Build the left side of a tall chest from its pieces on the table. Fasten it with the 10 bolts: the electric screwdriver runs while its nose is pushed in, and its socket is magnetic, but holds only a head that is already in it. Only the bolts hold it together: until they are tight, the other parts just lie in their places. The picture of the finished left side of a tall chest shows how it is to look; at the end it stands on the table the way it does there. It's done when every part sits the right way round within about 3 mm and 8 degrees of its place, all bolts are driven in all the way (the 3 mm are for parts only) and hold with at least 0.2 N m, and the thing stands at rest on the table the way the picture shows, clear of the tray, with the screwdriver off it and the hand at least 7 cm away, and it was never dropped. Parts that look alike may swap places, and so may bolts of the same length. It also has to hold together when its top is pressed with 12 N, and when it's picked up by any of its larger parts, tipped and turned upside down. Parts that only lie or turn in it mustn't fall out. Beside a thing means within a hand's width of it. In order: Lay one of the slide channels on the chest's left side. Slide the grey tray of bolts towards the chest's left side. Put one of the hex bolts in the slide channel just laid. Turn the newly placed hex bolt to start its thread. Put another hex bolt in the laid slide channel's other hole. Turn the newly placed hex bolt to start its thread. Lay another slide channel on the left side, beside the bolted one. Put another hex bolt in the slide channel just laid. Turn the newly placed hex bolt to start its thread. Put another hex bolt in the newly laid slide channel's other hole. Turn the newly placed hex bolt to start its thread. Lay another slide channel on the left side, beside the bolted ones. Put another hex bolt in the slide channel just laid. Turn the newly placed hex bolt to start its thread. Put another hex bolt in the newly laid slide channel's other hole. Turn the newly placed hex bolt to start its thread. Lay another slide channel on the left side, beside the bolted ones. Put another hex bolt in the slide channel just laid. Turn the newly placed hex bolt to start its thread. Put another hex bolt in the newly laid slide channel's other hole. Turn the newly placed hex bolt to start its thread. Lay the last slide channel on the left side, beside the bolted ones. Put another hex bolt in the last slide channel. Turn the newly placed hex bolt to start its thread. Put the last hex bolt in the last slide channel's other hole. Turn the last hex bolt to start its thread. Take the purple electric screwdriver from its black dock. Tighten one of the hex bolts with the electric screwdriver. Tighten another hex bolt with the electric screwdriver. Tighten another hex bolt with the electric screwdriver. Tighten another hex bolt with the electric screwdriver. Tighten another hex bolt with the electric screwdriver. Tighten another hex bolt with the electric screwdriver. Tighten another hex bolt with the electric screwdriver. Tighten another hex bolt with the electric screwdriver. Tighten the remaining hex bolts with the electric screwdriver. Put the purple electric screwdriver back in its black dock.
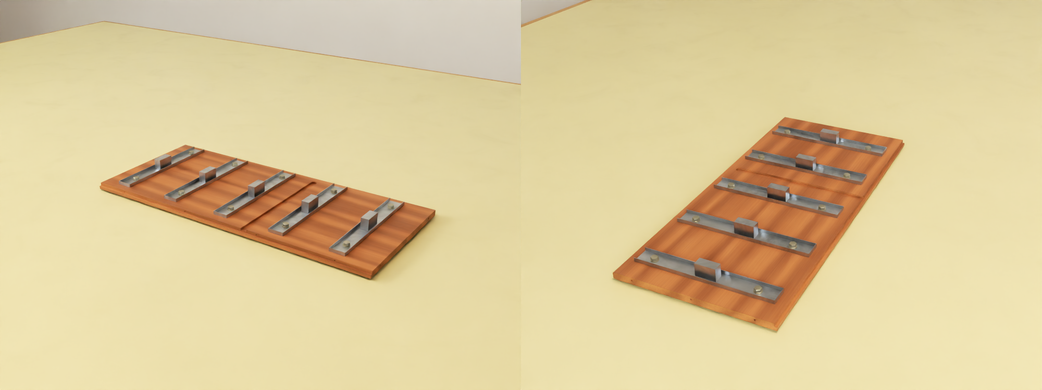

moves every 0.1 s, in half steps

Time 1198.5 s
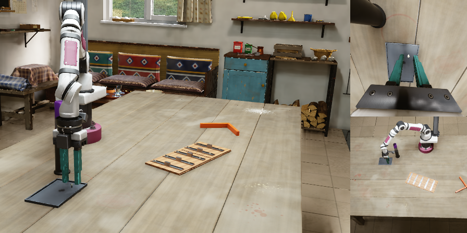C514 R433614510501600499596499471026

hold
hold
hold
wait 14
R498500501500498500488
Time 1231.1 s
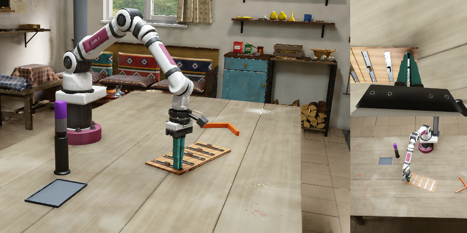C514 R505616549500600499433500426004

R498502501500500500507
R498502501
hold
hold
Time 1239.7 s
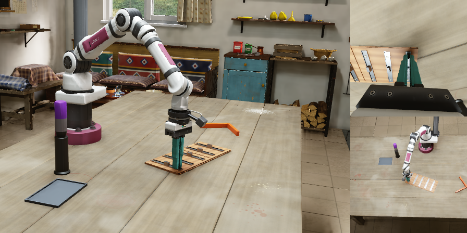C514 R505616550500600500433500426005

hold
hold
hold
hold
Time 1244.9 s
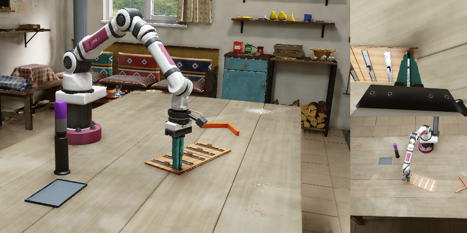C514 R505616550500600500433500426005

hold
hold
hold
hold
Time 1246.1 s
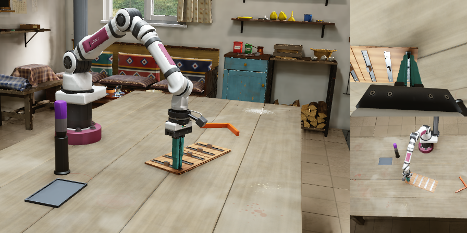C514 R505616550500600500433500426005

hold
hold
hold
hold
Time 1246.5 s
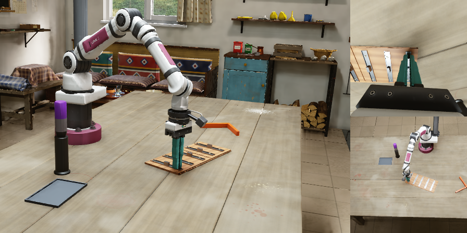C514 R505616550500600500433500426005

hold
hold
hold
hold
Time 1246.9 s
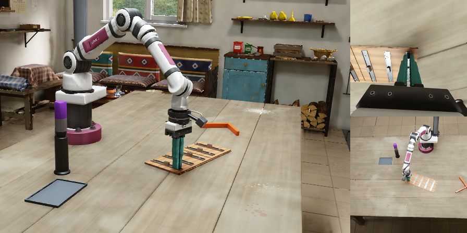C514 R505616550500600500433500426005

hold
hold
hold
hold
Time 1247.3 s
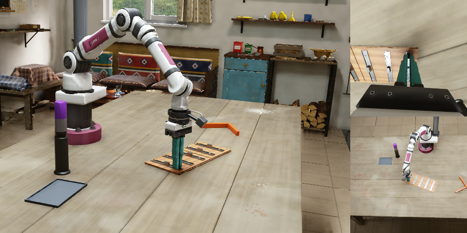C514 R505616550500600500433500426005

hold
hold
hold
hold
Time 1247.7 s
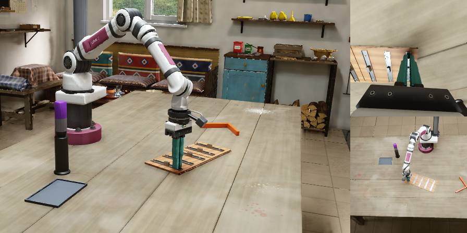C514 R505616550500600500433500426005

hold
hold
hold
hold
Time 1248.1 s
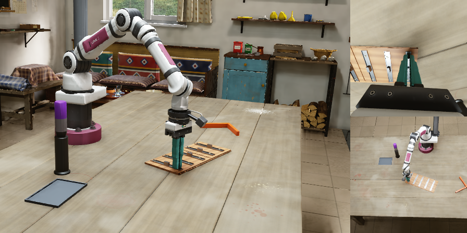C514 R505616550500600500433500426005

hold
hold
hold
hold
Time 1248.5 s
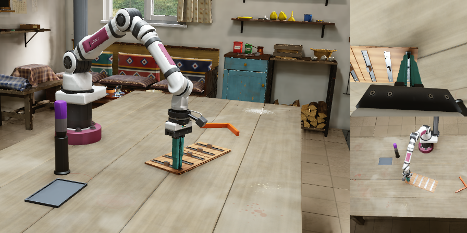C514 R505616550500600500433500426005

hold
hold
hold
hold
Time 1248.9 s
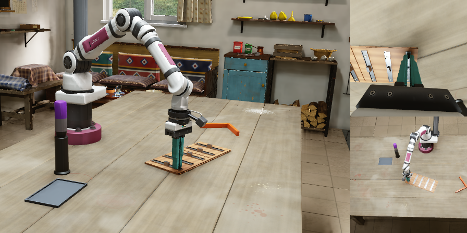C514 R505616550500600500433500426005

hold
hold
hold
hold
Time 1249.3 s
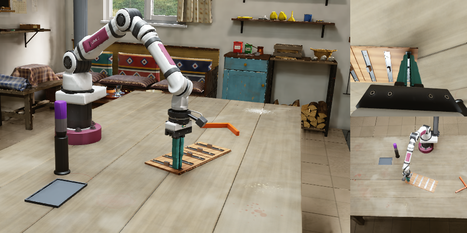C514 R505616550500600500433500426005

hold
hold
hold
hold
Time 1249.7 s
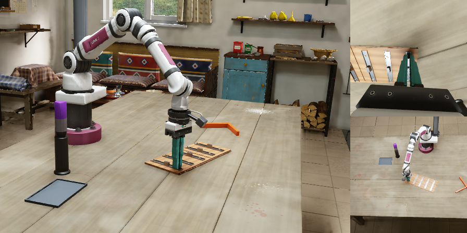C514 R505616550500600500433500426005

hold
hold
hold
hold
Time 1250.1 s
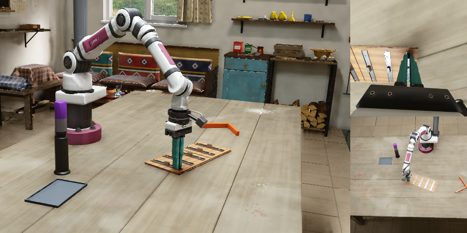C514 R505616550500600500433500426005

hold
hold
hold
hold
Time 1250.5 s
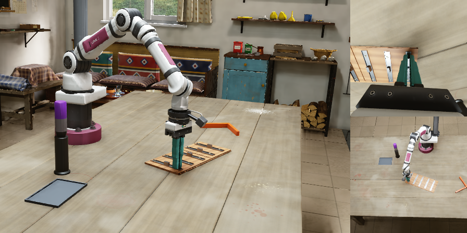C514 R505616550500600500433500426005

hold
hold
hold
hold
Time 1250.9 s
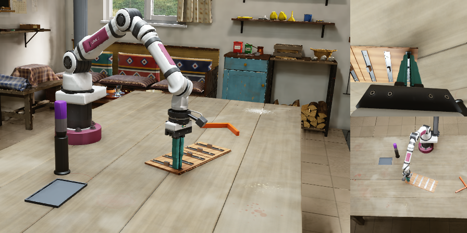C514 R505616550500600500433500426005

hold
hold
hold
hold
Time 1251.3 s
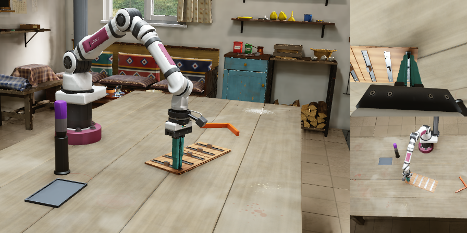C514 R505616550500600500433500426005

hold
hold
hold
hold
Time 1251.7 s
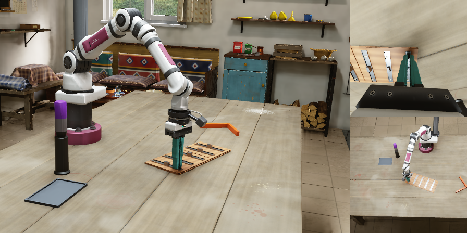C514 R505616550500600500433500426005

hold
hold
hold
hold
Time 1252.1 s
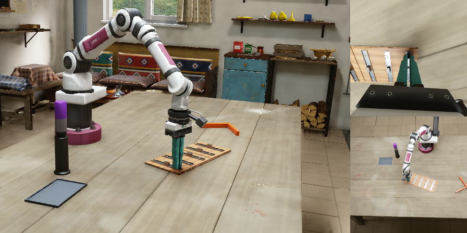C514 R505616550500600500433500426005

hold
hold
hold
hold
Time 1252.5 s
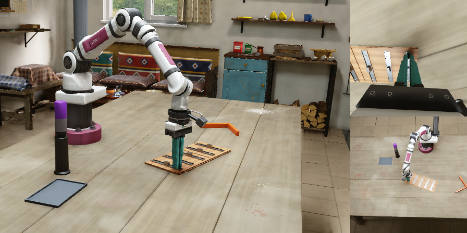C514 R505616550500600500433500426005

hold
hold
hold
hold
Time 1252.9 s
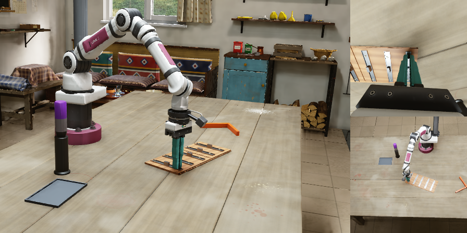C514 R505616550500600500433500426005

hold
hold
hold
hold
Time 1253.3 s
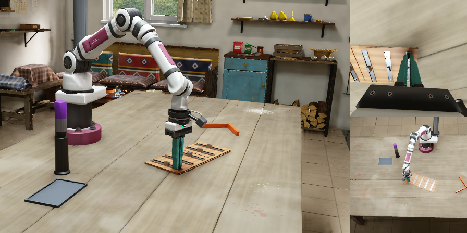C514 R505616550500600500433500426005

hold
hold
hold
hold
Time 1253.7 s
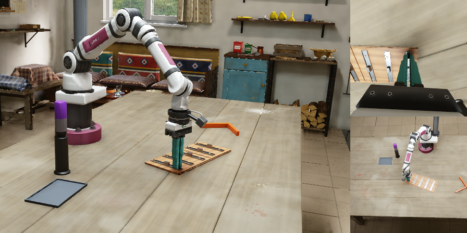C514 R505616550500600500433500426005

hold
hold
hold
hold
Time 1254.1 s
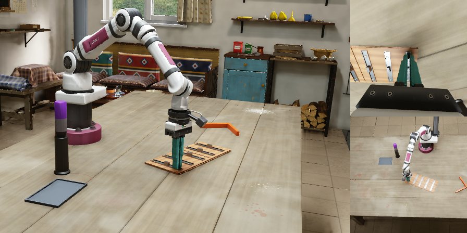C514 R505616550500600500433500426005

hold
hold
hold
hold
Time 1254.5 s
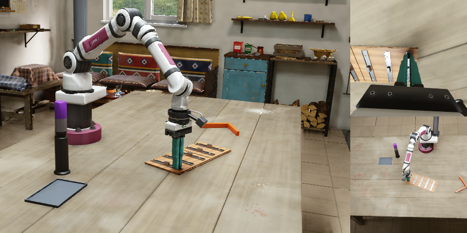C514 R505616550500600500433500426005

hold
hold
hold
hold
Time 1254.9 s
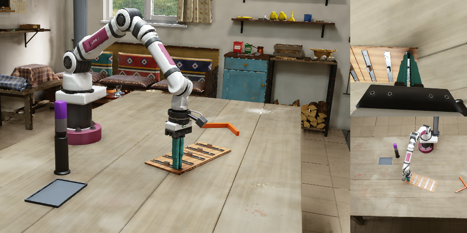C514 R505616550500600500433500426005

hold
hold
hold
hold
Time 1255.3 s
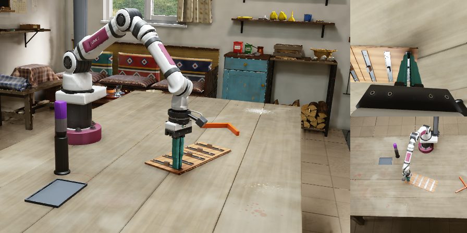C514 R505616550500600500433500426005

hold
hold
hold
hold
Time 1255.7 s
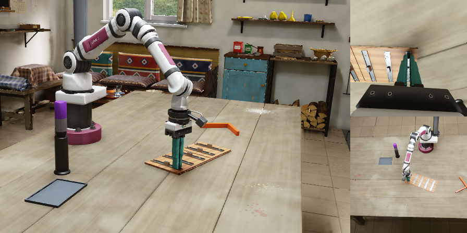C514 R505616550500600500433500426005

hold
hold
hold
hold
